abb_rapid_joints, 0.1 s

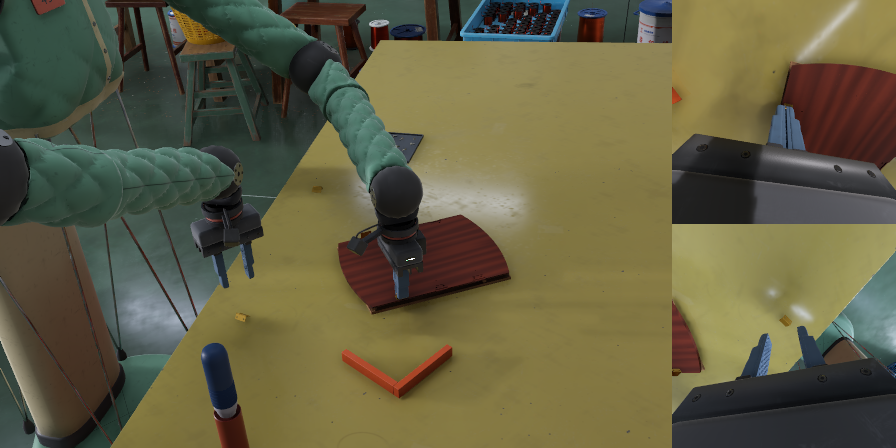R joints 84 49 -124 129 -121 64 -46, 498 -191 868, 0 0 -100, -71 -71 0, 38. L joints 51 13 -74 78 51 -87 93, 772 -92 794, 0 0 -100, -53 85 0, 0. Torso joints 831. Camera 1040 -1172 1655, -28 80 -54, 96 28 -9
T_ROB_R: MoveAbsJ [83.7,48.6,-124.2,128.9,-120.8,64.0,-45.9], vmax, fine, tool0;
T_ROB_R: g_MoveTo 37.7;
T_ROB_L: MoveAbsJ [51.1,13.0,-73.6,78.3,51.4,-87.3,92.7], vmax, fine, tool0;
T_ROB_L: g_MoveTo 0.0;
Set_torso [830.8];

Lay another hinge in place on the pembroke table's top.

T_ROB_L: MoveAbsJ [50.9,13.0,-73.5,78.4,51.5,-87.1,92.6], vmax, fine, tool0;
